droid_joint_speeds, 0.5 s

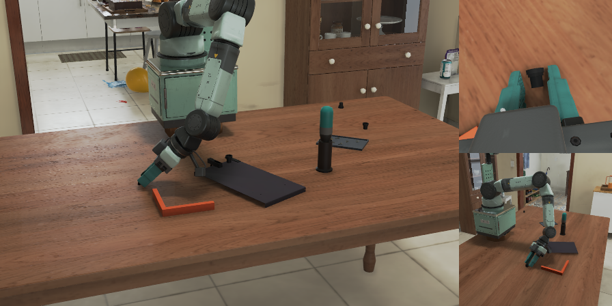R joints -10 72 -25 97 -30 37 142, 400 -246 21, -30 -65 -70, -91 42 0, 29. Camera 1975 -529 685, -89 30 -35, 32 95 -1

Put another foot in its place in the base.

[0.14, -0.14, 0.08, 0.12, 0.01, -0.20, -0.12, 0.69]
